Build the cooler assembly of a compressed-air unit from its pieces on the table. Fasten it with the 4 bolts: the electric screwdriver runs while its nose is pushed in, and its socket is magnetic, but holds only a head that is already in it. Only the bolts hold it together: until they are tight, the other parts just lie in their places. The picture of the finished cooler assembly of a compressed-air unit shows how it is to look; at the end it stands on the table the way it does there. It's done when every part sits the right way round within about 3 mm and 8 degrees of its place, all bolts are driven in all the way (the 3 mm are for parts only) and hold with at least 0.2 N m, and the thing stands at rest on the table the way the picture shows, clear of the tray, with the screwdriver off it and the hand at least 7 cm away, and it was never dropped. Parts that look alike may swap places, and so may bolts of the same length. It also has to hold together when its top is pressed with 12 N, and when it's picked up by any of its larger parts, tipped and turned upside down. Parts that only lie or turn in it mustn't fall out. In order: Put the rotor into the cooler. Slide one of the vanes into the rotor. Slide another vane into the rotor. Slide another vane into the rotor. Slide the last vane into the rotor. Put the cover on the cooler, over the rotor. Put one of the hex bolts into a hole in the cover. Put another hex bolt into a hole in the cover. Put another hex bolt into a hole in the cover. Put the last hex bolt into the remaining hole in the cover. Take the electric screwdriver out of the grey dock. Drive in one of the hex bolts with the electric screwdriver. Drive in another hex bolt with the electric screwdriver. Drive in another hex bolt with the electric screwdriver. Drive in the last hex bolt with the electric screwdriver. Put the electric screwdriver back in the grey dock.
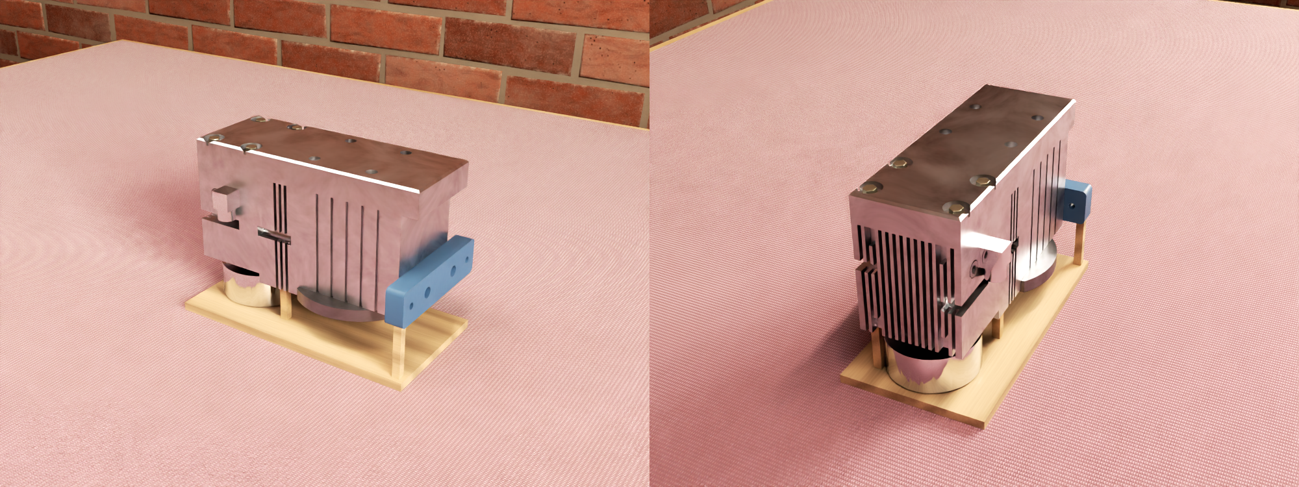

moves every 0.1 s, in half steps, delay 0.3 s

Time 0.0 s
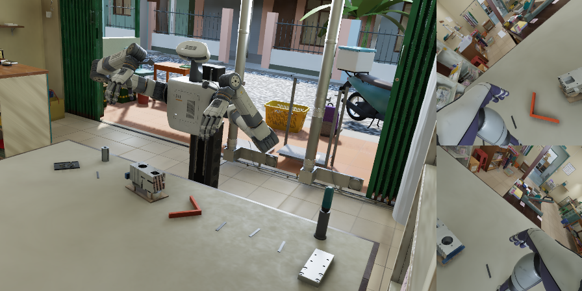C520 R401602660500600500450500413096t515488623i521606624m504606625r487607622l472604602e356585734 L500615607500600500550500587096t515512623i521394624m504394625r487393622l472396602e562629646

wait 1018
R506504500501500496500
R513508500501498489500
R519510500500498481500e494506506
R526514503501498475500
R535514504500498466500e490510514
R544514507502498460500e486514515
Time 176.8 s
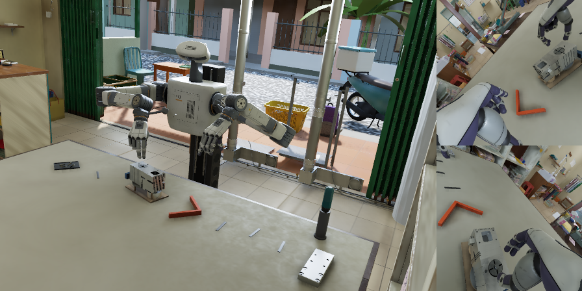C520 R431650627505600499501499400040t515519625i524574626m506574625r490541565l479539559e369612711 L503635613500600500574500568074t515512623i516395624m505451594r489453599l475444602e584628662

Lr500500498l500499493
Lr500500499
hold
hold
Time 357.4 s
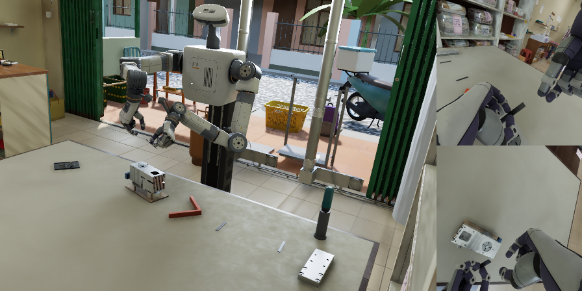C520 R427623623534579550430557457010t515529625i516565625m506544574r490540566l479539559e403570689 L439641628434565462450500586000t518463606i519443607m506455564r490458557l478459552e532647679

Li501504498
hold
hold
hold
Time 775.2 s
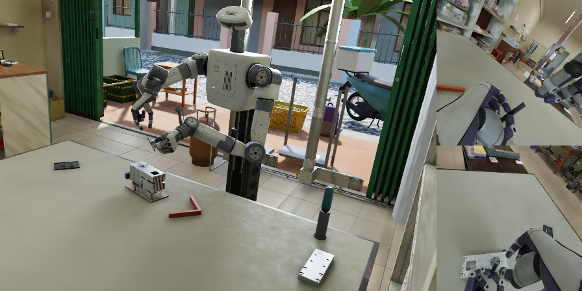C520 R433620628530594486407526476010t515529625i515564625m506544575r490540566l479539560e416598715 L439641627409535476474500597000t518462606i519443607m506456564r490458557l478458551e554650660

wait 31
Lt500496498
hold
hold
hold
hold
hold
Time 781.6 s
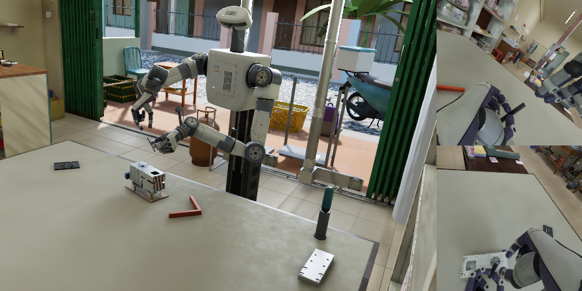C520 R433620628530594486407526476010t515529625i515564625m506544575r490540566l479539560e416598715 L439641627409535476474500597000t518462606i519443608m506456564r490458557l478458551e554650660

hold
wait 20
Lt499497498
hold
hold
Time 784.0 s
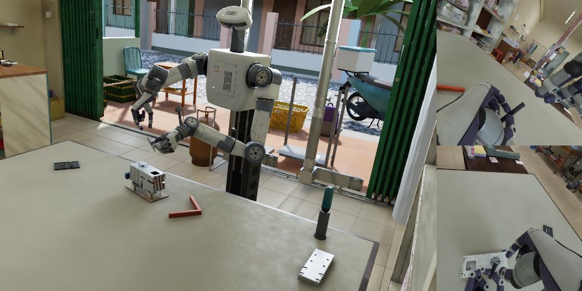C520 R433620628530594486407526476010t515529625i515564625m506544575r490540566l479539560e416598715 L439641627409535476474500597000t518462606i518443608m506456564r490458557l478458551e554650660

hold
Lt500496498
hold
hold
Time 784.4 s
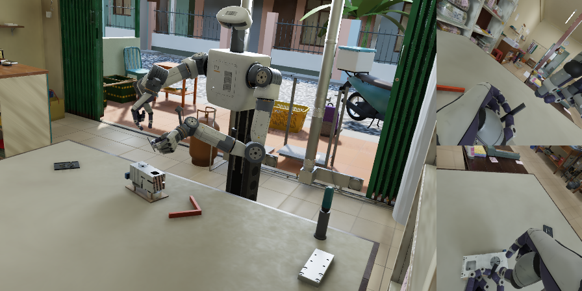C520 R433620628530594486407526476010t515529625i515564625m506544575r490540566l479539560e416598715 L439641627409535476474500597000t517463606i518443608m506456564r490458557l478458551e554650660

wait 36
Lt501496498
hold
hold
hold
hold
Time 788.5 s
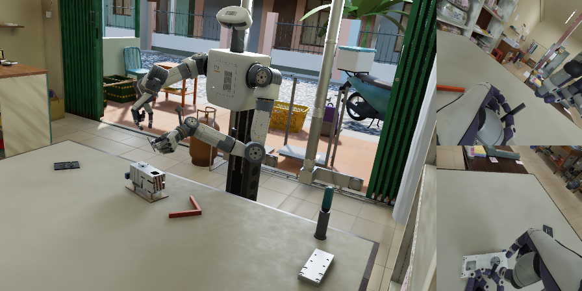C520 R433620628530594486407526476010t515529625i515564625m506544575r490540566l479539560e416598715 L439641627409535476474500597000t518463606i518443608m506456564r490458557l478458551e554650660

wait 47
R500502500502500499500
R501508498504500499500
R505516494507498496500e500490494
R505524490510496493500e498482492
R505528488512496490500t500504499i500499500e497476490
R507534488511498488500t500508498i500495499m500500498r500500499l500500499e499478490
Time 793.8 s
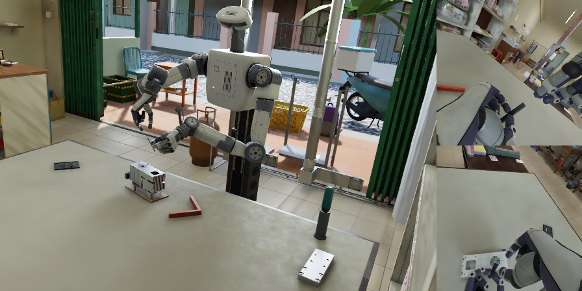C520 R433621628531594488407527476010t515529625i515564625m506544575r490540566l479539560e416598714 L439641627409535476474500597000t518463606i518443607m506456564r490458557l478458551e554650660

R508532491508498491500t501510497i501493498m500500497r500500497l501500497
R507530496506498494500i501493498m500500497
R508526500t500504499m500500497r500500497l501501497e504506499
R509520503m500500497r500500497l501500497
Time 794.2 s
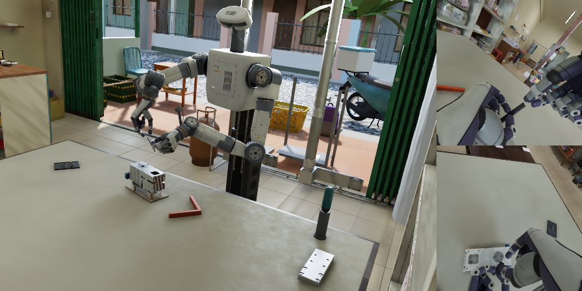C520 R434627626537593496410536477003t515534623i516561625m507544573r490540565l479539559e416594712 L439641627409535475474500596000t518463606i518443607m506456564r490458557l478458551e554650660

R507516504m500500497r500500497l500500498
R505512503t500502500m500500497r500500497l500500498
R502508501i500499500m500500497r500501497l500500498
Rm500500497l500501498
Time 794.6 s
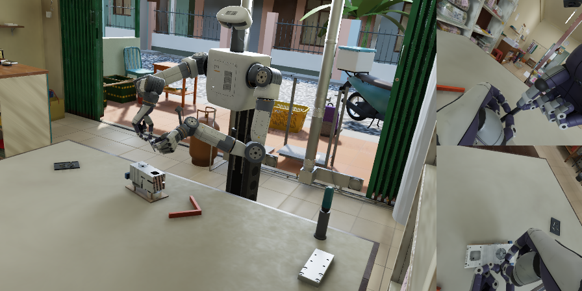C520 R436632626539592498410538477000t516539622i517556623m507544569r490540561l479539555e417594711 L439641627409535476474500597000t518463606i518443607m506456564r490458557l478458551e554650660

Rt500502500i500498500m500500497r500501498l500501498
Rm500500497r500501498
Rt500503499i500497499m500501498l500501499
Rr500501499
